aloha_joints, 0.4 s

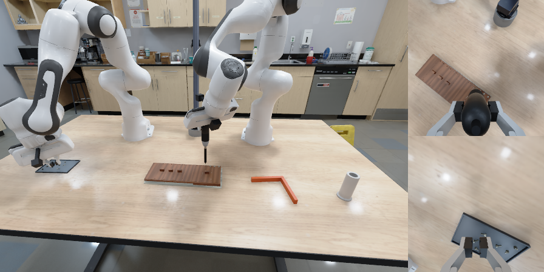R joints 16 24 -41 142 40 35 94, 433 -563 57, -9 16 -98, 44 -88 -18, 9. L joints 39 -6 -8 144 34 60 -135, 361 86 217, -44 -31 -84, -58 82 0, 33. Camera 1050 144 532, -88 -8 -46, -9 100 -1
[0.687, -0.108, -0.140, 2.521, 0.586, 1.053, -2.356, 0.41, 0.287, 0.411, -0.722, 2.484, 0.693, 0.612, 1.638, 0.12]

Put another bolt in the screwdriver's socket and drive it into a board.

[0.687, -0.109, -0.141, 2.520, 0.585, 1.055, -2.355, 0.02, 0.158, 0.461, -0.712, 2.519, 0.846, 0.415, 1.564, 0.12]
